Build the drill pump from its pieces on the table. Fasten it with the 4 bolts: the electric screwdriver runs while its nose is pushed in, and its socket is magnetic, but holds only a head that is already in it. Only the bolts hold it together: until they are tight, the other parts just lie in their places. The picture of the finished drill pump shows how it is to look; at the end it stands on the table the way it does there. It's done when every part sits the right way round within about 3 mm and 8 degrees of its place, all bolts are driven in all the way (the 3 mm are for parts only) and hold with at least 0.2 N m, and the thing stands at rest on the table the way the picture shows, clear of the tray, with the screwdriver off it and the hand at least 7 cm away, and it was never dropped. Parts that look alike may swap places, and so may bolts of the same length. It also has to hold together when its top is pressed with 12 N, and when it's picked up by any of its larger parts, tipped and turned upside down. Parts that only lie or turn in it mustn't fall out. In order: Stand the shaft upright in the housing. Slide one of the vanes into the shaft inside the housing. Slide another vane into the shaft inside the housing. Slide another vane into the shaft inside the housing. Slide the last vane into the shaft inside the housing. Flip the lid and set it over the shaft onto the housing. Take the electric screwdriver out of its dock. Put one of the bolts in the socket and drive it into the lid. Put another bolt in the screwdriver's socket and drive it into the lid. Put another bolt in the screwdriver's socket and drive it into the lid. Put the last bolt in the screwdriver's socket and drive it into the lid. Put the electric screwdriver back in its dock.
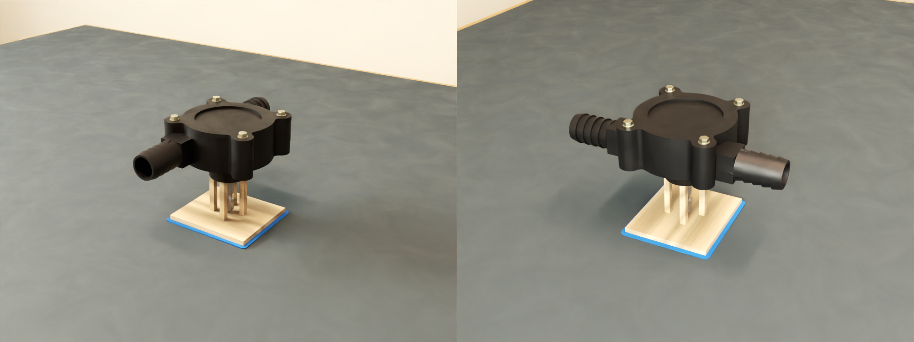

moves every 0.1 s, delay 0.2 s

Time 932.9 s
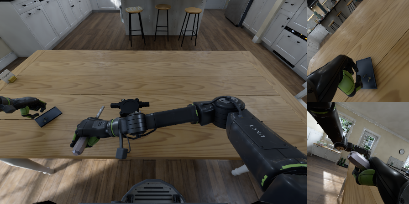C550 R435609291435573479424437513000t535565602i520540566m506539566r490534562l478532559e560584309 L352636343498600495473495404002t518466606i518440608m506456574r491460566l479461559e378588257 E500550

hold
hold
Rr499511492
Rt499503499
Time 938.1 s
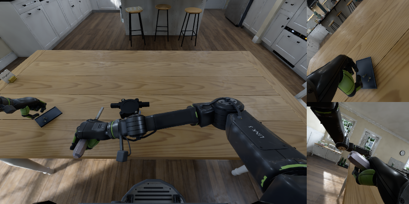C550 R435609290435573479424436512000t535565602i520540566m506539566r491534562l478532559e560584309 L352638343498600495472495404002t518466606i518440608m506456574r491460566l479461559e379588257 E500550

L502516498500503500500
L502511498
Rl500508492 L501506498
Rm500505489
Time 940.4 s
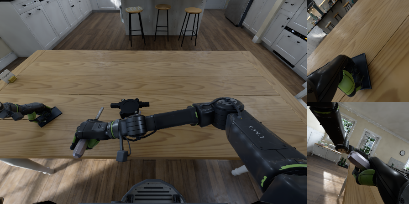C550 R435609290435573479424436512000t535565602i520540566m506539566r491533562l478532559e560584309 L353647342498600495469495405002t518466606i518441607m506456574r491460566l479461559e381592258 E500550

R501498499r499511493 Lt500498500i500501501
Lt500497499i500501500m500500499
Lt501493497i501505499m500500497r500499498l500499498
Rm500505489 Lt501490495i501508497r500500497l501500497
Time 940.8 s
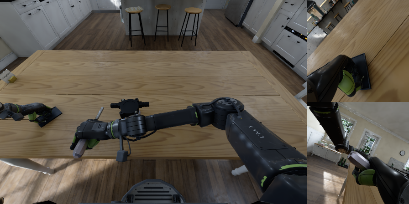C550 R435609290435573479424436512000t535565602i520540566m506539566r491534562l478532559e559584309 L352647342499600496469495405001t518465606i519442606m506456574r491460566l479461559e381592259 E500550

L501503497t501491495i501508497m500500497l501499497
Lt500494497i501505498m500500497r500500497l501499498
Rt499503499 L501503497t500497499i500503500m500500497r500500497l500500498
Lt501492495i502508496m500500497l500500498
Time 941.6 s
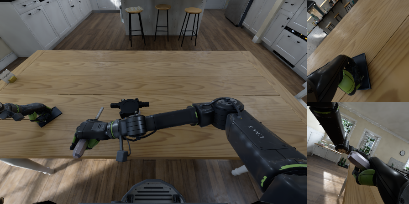C550 R435609290435573479424436512000t535565603i520540566m506539566r491534562l478532559e559584309 L352647343499600496469495405000t518459604i520445605m507456567r490460559l479460554e381592259 E500550

Lm500499498
Lt502484490m500499498r500499499l500499499e506507504
L501504498
Rt499503497 L501501498r500499499
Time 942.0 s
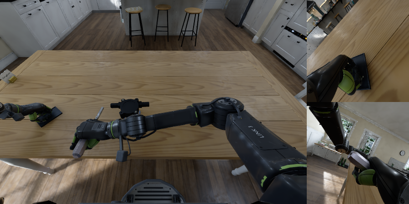C550 R435609291435573479424436512000t535565603i520540566m505539566r491534562l478532559e559584309 L353647342499600496469496405000t518459604i519445606m507456563r490459557l478459552e382593259 E500550

Rl501508492 L501498497r499499499
Rm500505489 L501495498
L501492498r500499499
Li504516488
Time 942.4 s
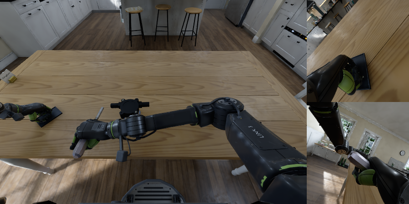C550 R435609290435573479424436512000t534566601i520540566m505539566r491534562l478532559e559584309 L353647342499600495469495405000t518459604i519445606m507455563r490458556l478458551e382593259 E500550

L501496499
hold
Rt499503499
hold
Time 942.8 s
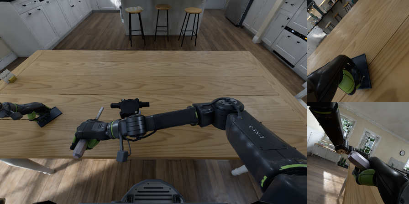C550 R435609290435573479424436512000t534566601i520540566m505539566r491534562l478532559e560584309 L353645342498600495469495405000t518459605i519445606m507455563r490457556l478458551e382593259 E500550

Rm501505489l500508492
Rt499503498
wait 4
Rm500505489
hold
hold
hold
Ri501505491
Li504517487
hold
Rm499505489
hold
Ri501505490 Lt503484490
hold
hold
hold
Rm500505489
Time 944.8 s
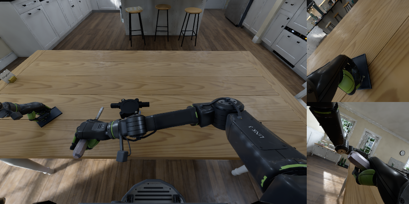C550 R435609290435573479424436512000t535565602i521540566m506539566r491534562l478532559e560584309 L353645342498600495469495405000t518459605i519445606m507455563r490457556l478458551e382593259 E500550

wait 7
Rm501505489
hold
hold
hold
Li504517486
Rm500505489
Lt502485491
Rt499502498i500505490
L502496499
L502487499499500500500
L502478499497499500500
L505473499492496499500
L508473498488493498500
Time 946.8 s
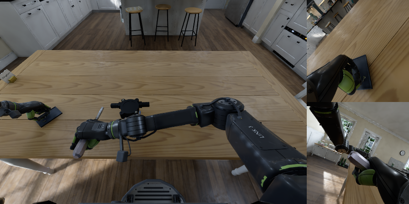C550 R435609290435573479424436512000t534565601i520540566m506539567r491534562l478532559e560584309 L353641342499600493469493405000t518459605i519445606m507455563r490457556l478458551e381591259 E500550

Rm499505489 L511475497485492497500
L512478495484491497500
L513481495484491498500
Rl500508491 L513484496485491499500
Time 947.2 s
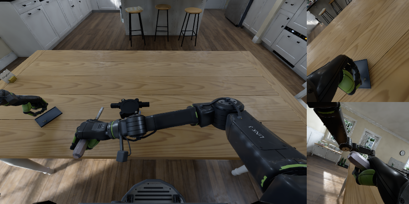C550 R435609290435573479424436512000t534565601i520540566m505539567r491534562l478532559e560584309 L357631340505596472480474406000t518459605i519445606m507455562r490457556l478458551e380586264 E500550

Rt500502499 L514486496485490499500
Ri501504489 L515487496485490500500
Rm500505489 L517488497486490500500
L517488498486489500500
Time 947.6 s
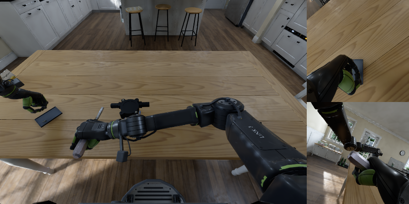C550 R435609290435573479424436512000t535565602i520540566m505539566r491534562l478532559e560584309 L363625338511587452493453412000t518459605i519445606m507455562r490457556l478458551e382582271 E500550

L518488498486488501500
L518488499487488502500
L519489500488487502500
L519490501488487502500
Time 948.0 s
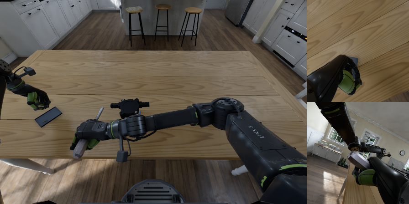C550 R435609290435573479424436512000t535565602i520540566m505539566r491534562l478532559e560584309 L371620337520576438508436424000t518459605i519445606m507455562r490457556l478458551e385580278 E500550

L521491500489486503500
Rt499503499i501505490m501505489 L523491500490486503500e503493508
L526491500491486503500e498487504
L526491500492484503500e496485503
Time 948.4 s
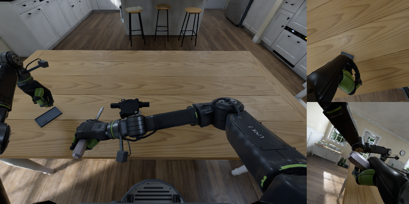C550 R435609290435573479424436512000t535565602i520540566m505539566r491534562l478532559e559584309 L380616337532566432526425439000t518459605i519445606m507455562r490457556l478458551e388578283 E500550

L527492501493483503500t502485492e497486502
L528492501494483503500i504517485e497488502
Rt499503498 L530491502496483503500e498491501
Rm500505489 L531492502497482503500e499495501
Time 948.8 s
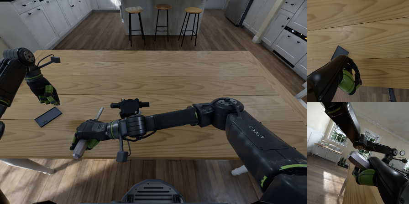C550 R435609290435573479424436512000t535565602i521540566m506539566r491534562l478532559e559584309 L392613338545561434542421456000t518459605i519445607m507455562r490457556l478458551e386572284 E500550

L531494501497482502500e498495499
Rt499503497 L531496501498482501500e496494498
L532496502499482500500e496494498
L533496502499481500500e497493498
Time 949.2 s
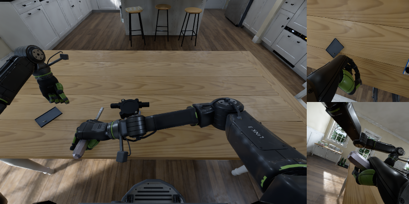C550 R435609290435573479424436512000t535565602i521540566m506539566r491534562l478532559e559584309 L406611340559560446555421472000t518459605i519445607m507455562r490457556l478458551e385570283 E500550

L534497502499481499500e497493498
Rm499505489 L535498502500482498500
Rr498510492 L536500502499482497500
L536499502499482497500
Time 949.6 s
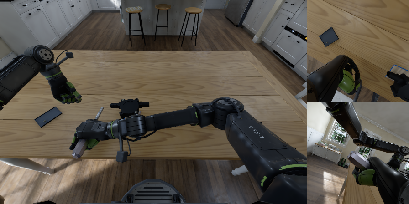C550 R435609290435573479424436512000t535566601i521540566m505539566r491534562l478532559e559584309 L421610342572559463559420489000t518459605i519445607m507455562r490457556l478458551e383567282 E500550

Rt499502499i500505490 L534500500499482496500
L532499498499482495500e498504496
L531500497498483494500
Rr499511493 L529500496497484494500
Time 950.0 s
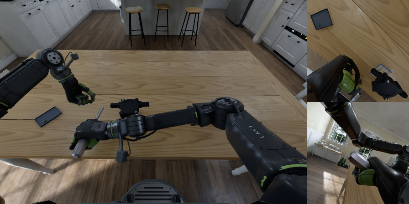C550 R435609290435573479424436512000t535565601i520540566m505539566r490533562l478532559e559584309 L436610343583554483555417506000t518459605i519445607m507455562r490457556l478458551e383570281 E500550

Rm500505489l501508492 L525501493497485494500
L518500490497487495500
L509499488498491496500
Ri501505490 L503496487499495497500
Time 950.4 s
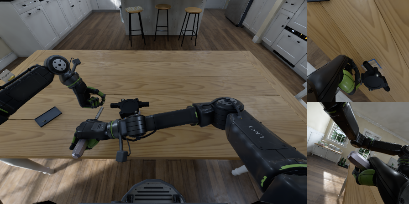C550 R435609290435573479424436512000t535565601i520540566m505539566r490534562l478532559e559584309 L447610342589546500545413521000t518459605i519445607m507455562r490457556l478458551e382573278 E500550

Rm501505489r499511493 L500495485
Rt499502499 L500496485i504518484
L501497490
Rl500508492
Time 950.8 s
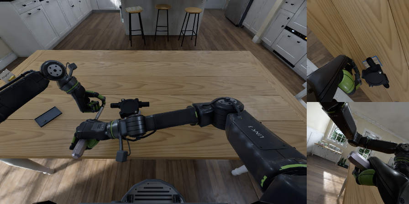C550 R435609290435573479424436512000t535565601i520540566m506539566r491534562l478532559e559584309 L447609336590544504542412524000t518459605i519445607m507455562r490457556l478458551e379572273 E500550

L501498499
hold
Rt499503499
Rm500505489
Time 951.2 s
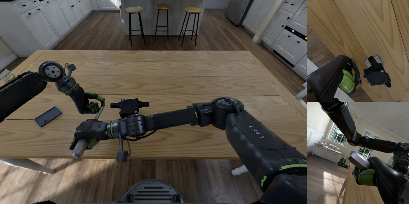C550 R435609290435573479424436512000t535565602i520540566m506539566r491534562l478532559e559584309 L447609335590544504542412524000t518459605i519445607m507455562r490457556l478458551e378572273 E500550

Lt502486493
hold
hold
hold
hold
Rm499505489
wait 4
Rt499503497
Rr499510492
Rm500505489
hold
hold
hold
Lt503486493
hold
Rt500503499m501506489 Li504518483
hold
hold
hold
Rt499503498r499511493
hold
hold
Rm500505489
hold
hold
hold
Rm499505489
hold
hold
hold
Lt502487494
Ri501505491
hold
Rm500505489
hold
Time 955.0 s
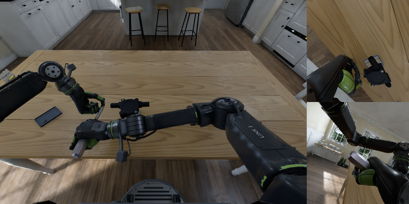C550 R435609290435573479424436512000t535565602i521540566m505539567r491534562l478532559e559584309 L447609335590544504542412524000t518459605i519446607m507455562r490457556l478458551e378572273 E500550

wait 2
Ri501505490
hold
L501498498499499500500
Rm501505489 L501497496
Rt498503497 L501497494
L501497494
L500498495
L500498497
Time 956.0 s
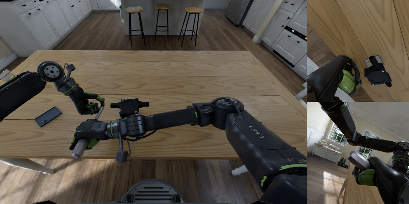C550 R435609290435573479424436512000t534566601i521540566m506539567r491534562l478532559e559584309 L447608334590544504542413525000t518459605i519446607m507455562r490457556l478458551e378571272 E500550

Rt499502499i500505490m500505489 L501499497i505518482
L502499497
L503499497499500501500
L503498498
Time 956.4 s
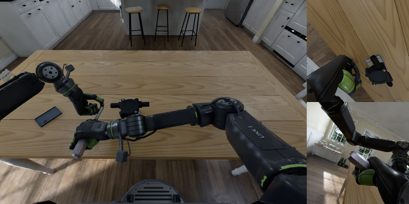C550 R435609290435573479424436512000t534566601i520540566m506539567r491534562l478532559e559584309 L447608333590544504542412525000t518459605i519446606m507455562r490457556l478458551e377571271 E500550

L502497498500499495500
L500498498500497488500
L498499497500495483500
Rm499505489 L498501497500494482500
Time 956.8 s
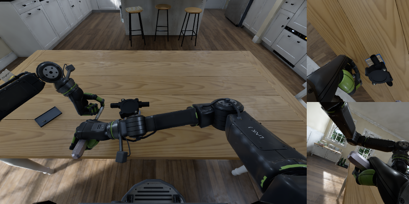C550 R435608290435573480424436512000t534566601i520540566m506539567r491534562l478532559e559585309 L447608333592540505537411526000t518459605i519446606m507455562r490457556l478458551e376571269 E500550

L500502497501495483500
Rt500502499 L502501497501495483500
L503500498500495482500
L503499498500495482500
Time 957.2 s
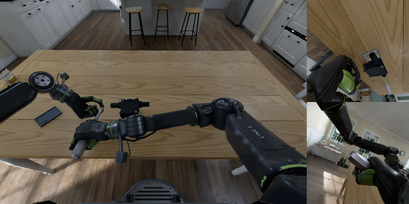C550 R435609290435573479424436512000t534566601i520540566m505539567r491534562l478532559e559585309 L447607333598515513511404527000t519459605i519446606m507455562r490457556l478458551e374573262 E500550

Rt499502499i501504490 L501499498500495483500
Rm500505489 L500499498500495483500
L499499497500494483500
L500500497501494483500
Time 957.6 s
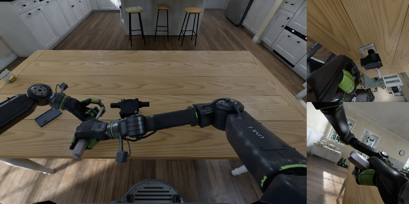C550 R435609290435573480424436513000t535565602i520540566m505539567r491534562l478532559e559585309 L448606333597489520484405527000t519459605i519446606m507455562r490457556l478458551e373576257 E500550

L501501497501495483500
L502501497500495482500
L503500498500495482500
L503499498500495483500
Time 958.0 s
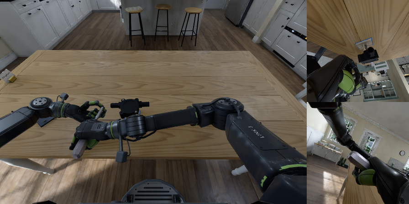C550 R435609290435573479424436512000t535565602i520540566m505539567r491534562l478532559e559584309 L447606333589465527458412524000t519459605i519446606m507455562r490457556l478458551e374581253 E500550

Rl500508491 L502498497500496483500
L501500497501496483500t501487494
Rm501505489 L501500497501497487500
hold
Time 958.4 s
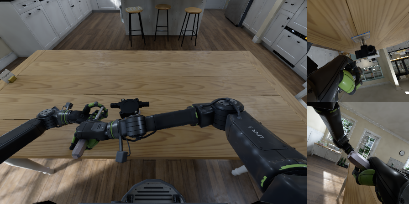C550 R435609290435573480424436512000t535565602i520540566m505539566r491534562l478532559e559584309 L447605333575443533435426520000t519459605i519446606m507455562r490457556l478458551e377589250 E500550

L502499498
L502499498500500500500
hold
Rm500505489 Le519532485
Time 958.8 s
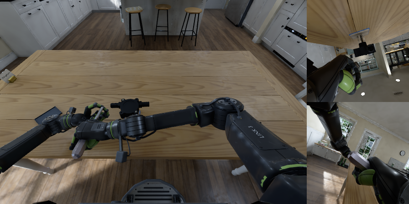C550 R435609290435573479424436512000t535565602i520540566m506539566r491534562l478532559e559584309 L447605333569437535429432517000t519459605i519446606m507455562r490457556l478458551e378591250 E500550

hold
hold
Rl500508492
Lt500487494
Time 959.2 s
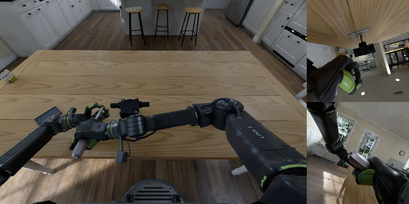C550 R435609290435573479424436512000t535565602i520540566m506539566r491534562l478532559e559584309 L447606333569437535429432517000t520459605i519446606m507455562r490457556l478458551e383600246 E500550

hold
Ri501504489m499505489
hold
hold
Rr498511493
Rt499503499
hold
Ri500505490
Rm500505489
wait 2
Rt500504497
hold
Li505518482
hold
Rr499510492 Lt499487494
hold
Rt499503497m501505489
hold
Rr499511493
